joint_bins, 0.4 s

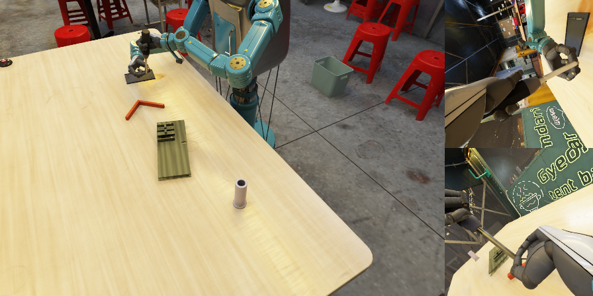R joints 34 6 -5 74 84 -71 6, 541 -36 111, -34 92 -19, 94 34 -3, 0, tips 18 39 106, 19 51 108, 7 45 63. L joints 74 37 -75 116 5 -35 1, 583 8 259, 93 -13 -35, 3 96 -27, 0, tips 68 -95 78, 21 -31 72, 5 -29 62. Torso joints 254. Base. Camera 839 1181 833, -36 -61 -71, -87 50 1

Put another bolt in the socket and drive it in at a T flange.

128 128 128 127 128 128 127 0 128 128 128 128 128 128 128 128 128 133 112 129 130 133 75 134 0 128 128 128 128 128 128 128 128 128 128 128 128 128
